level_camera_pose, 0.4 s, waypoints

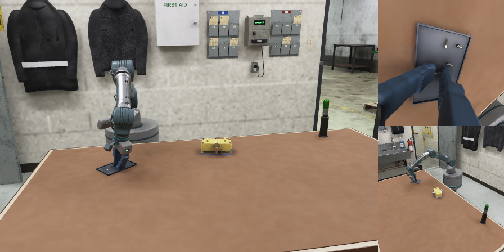R -325 536 1249, -24 93 28, -61 -37 70, 13. Base. Camera 550, -1 28 96, 100 2 0
R419634562476593528439463570013 B500500500

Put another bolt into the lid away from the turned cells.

R418637562476593528439463570010
